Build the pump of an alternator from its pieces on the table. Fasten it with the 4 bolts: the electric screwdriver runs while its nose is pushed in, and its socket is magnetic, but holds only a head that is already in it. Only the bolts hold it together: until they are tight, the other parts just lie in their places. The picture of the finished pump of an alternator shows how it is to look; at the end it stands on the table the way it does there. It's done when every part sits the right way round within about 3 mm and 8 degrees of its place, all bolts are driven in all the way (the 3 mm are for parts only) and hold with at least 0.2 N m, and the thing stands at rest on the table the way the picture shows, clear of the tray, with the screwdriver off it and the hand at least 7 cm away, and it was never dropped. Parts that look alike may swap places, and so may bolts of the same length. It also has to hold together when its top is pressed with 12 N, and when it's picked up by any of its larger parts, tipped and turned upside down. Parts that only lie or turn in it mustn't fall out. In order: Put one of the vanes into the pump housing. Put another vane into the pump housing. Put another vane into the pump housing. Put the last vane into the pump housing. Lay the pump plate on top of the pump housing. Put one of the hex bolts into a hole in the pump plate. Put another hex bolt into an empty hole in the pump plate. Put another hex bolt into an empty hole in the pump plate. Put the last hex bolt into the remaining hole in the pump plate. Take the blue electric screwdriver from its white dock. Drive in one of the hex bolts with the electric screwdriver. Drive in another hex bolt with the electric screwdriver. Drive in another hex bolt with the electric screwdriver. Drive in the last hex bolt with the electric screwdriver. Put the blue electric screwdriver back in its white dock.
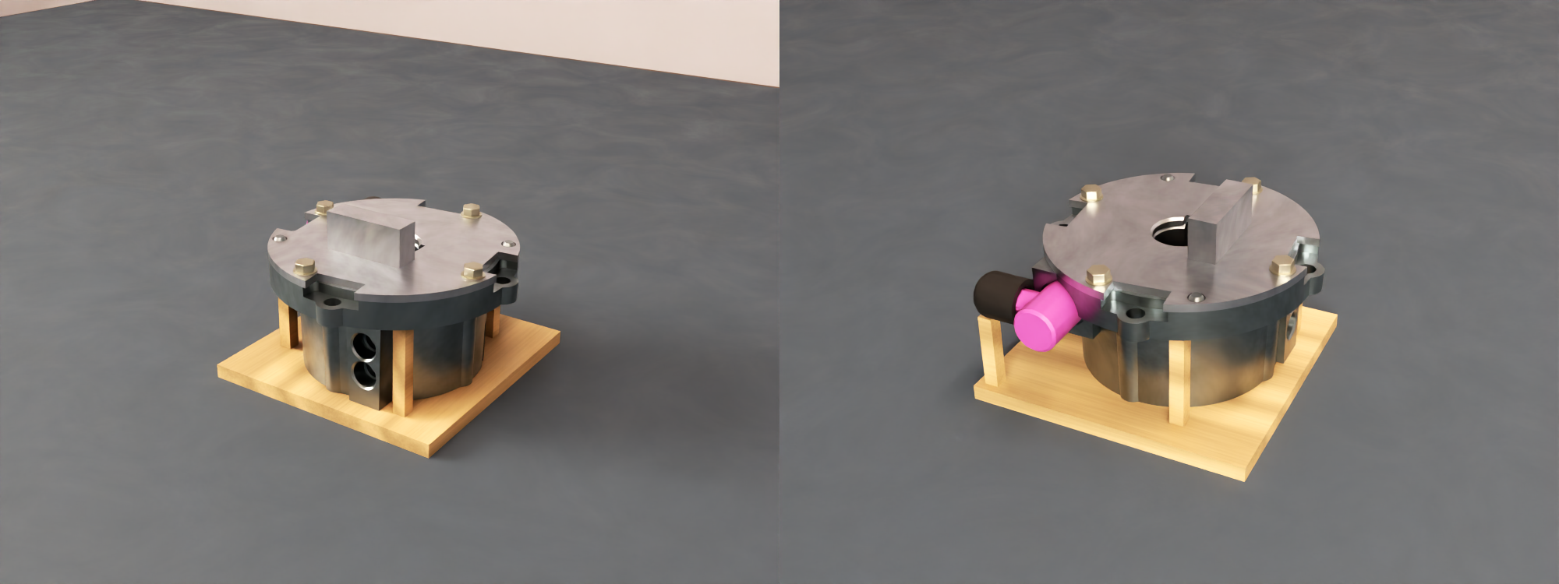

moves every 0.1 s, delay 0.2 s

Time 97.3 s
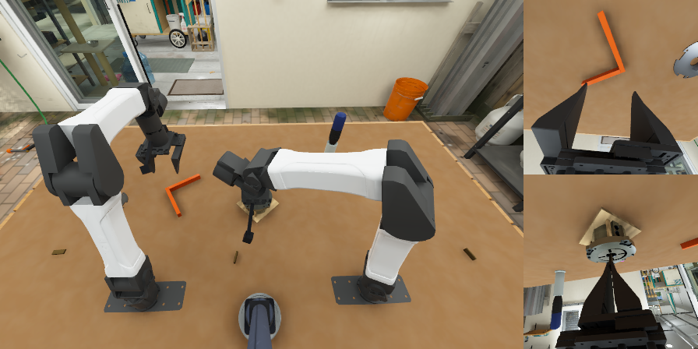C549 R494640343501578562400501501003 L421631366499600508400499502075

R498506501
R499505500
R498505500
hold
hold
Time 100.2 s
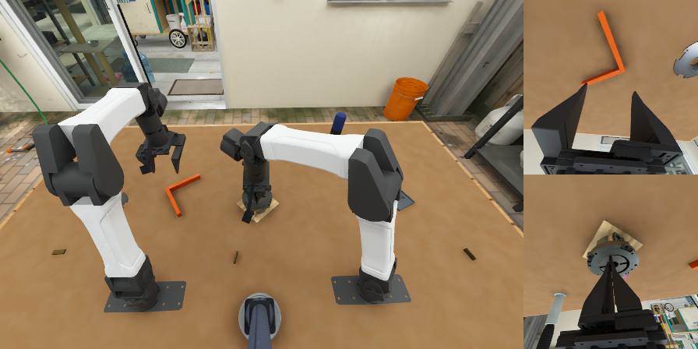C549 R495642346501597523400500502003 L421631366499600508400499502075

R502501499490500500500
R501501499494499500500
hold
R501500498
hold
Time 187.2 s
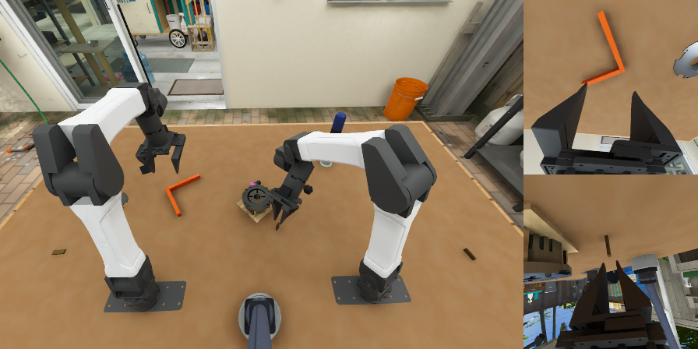C549 R511650330455568443579500439018 L421631366499600508400499502075

R499509500500500500504
R499506500500500500504
R499504500500500500507
hold
hold
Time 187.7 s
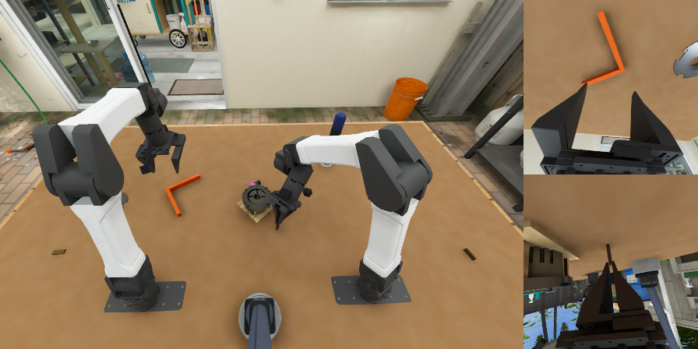C549 R511653330455568443579500438005 L421631366499600508400499502075

R500501500500501500497
hold
hold
hold
hold
R500501500500500500504
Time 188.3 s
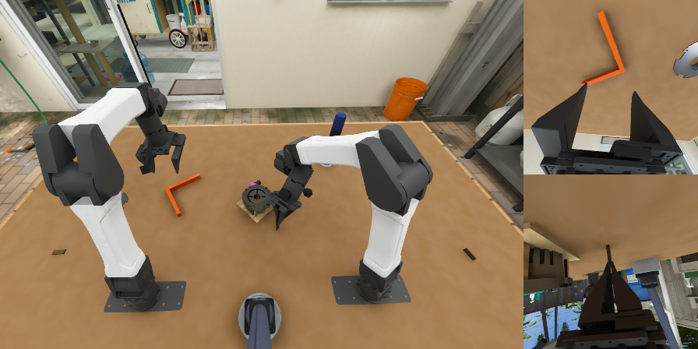C549 R511653330455568443578500438004 L421631366499600508400499502075

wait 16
R500497500
R500492500501500498500
R497483503503501496500
R494477507505502493500
R489472513508506488500
R484470518509511483500
R480471524510517480500
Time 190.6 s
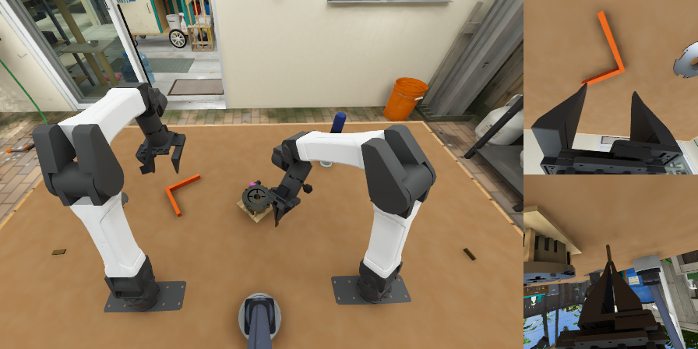C549 R510647332457573447577499436004 L421631366499600508400499502075

R477475526510521479500
R476482526509525480500
R477488526508527481500
R478495525508529483500
R480499524508530485500
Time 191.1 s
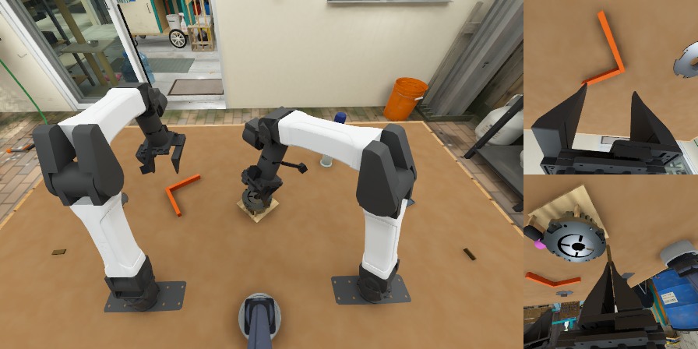C549 R498635343468591473551492414004 L421631366499600508400499502075

R482504520507529488500
R484507515505525491500
R486509510504518493500
R488509505503512496500
R491507501
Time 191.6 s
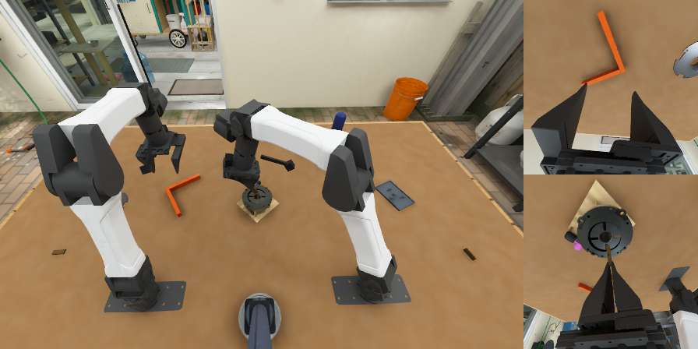C549 R489635352478597496507498400004 L421631366499600508400499502075

R494504498501503500500
R496502498
R498502499
hold
hold
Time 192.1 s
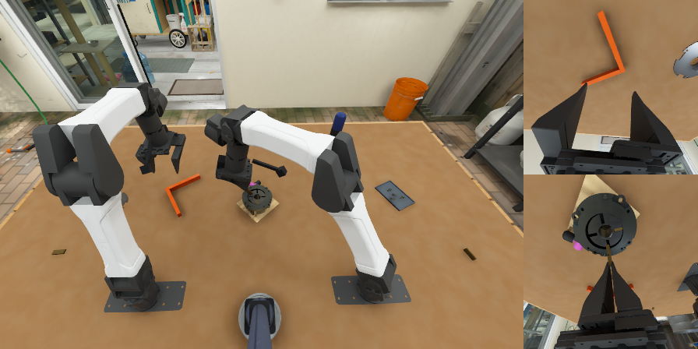C549 R485638352479598500499500400004 L421631366499600508400499502075

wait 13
R500501500501500499500
R500503501
R499505501502500499500
R499506501
R499506501
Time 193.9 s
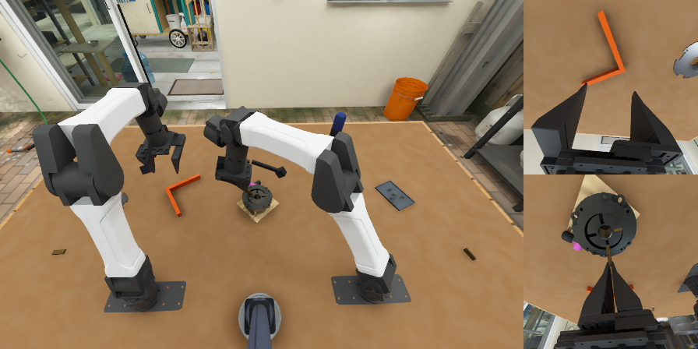C549 R485639352480598501499501400004 L421631366499600508400499502075

R500505501501500499500
R500503501
R500502500
hold
hold
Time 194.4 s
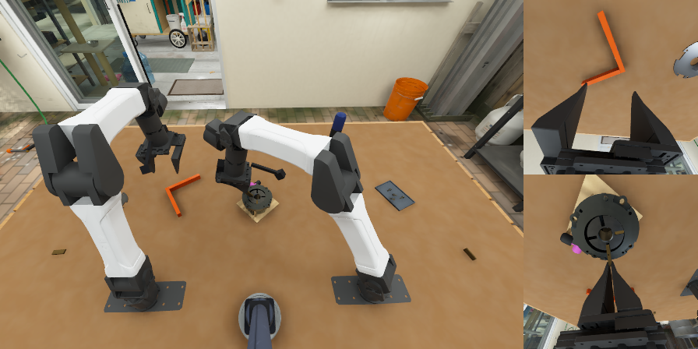C549 R485641352481598501500501400004 L421631366499600508400499502075

R500500501
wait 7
R499500501500501501500
R499500501500501502500
R498500501500501504500
R498499501500500506500
R499498501500500509500
R500498500500500512500
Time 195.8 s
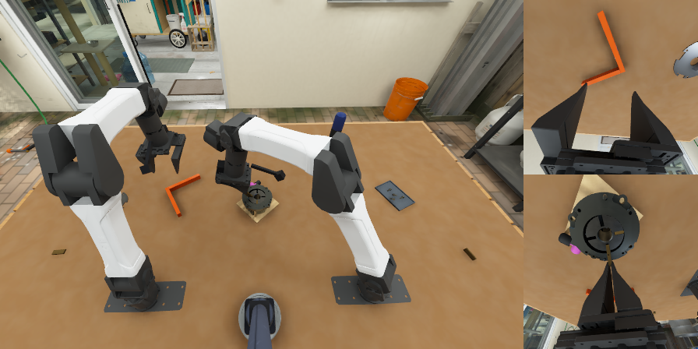C549 R485642352479598501499501400004 L421631366499600508400499502075

R501498500500500515500
R501498501501499517500
R502499501501499518500
R502499501501500518500
R502499500501500517500
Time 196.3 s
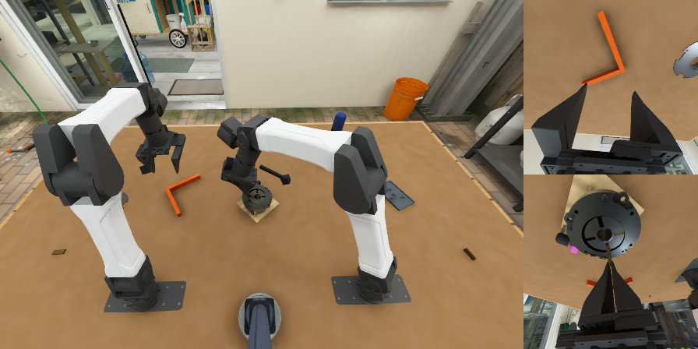C549 R486641352459591501499501400004 L421631366499600508400499502075

R502499500502500517500
R502500500501500517500
R502502500501500516500
R501503500500500514500
R501505500501500511500
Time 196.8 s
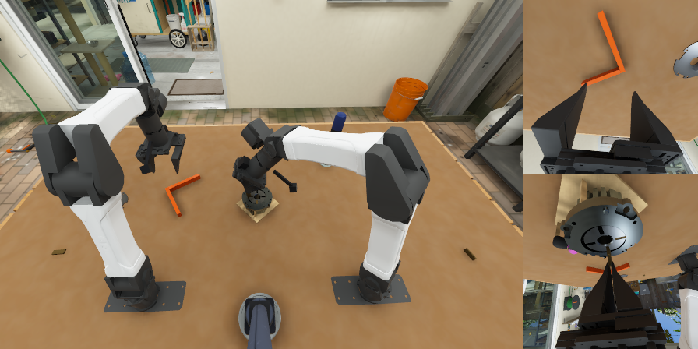C549 R487641352436577502498501400004 L421631366499600508400499502075

R500507500500500508500
R499508500500500506500
R498507500
R498504500
R498502500500500502500
